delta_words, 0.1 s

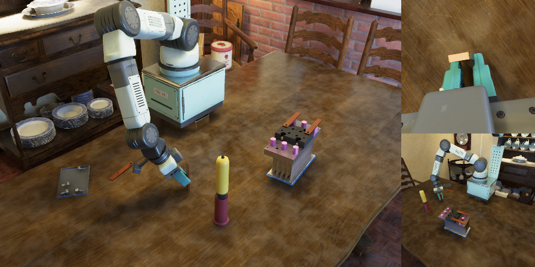R -56 828 993, 51 85 17, 31 0 -95, 17. Camera 877, 0 55 84, 100 0 0

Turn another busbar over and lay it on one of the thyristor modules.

R right 0 tipaway 0 close 17
